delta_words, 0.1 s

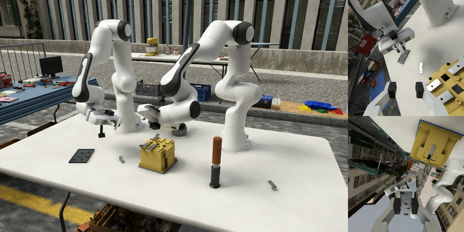R -303 493 1208, 80 21 -56, 49 32 81, 17. L -126 427 1105, -75 37 55, 63 63 45, 32. Camera 689, 0 35 94, 100 0 0

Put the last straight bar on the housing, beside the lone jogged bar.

R right 46 up 13 near 29 tipnear 9 tipright 3 close 10 L right 2 up 1 away 1 tipaway 6 ccw 1 tipleft 3
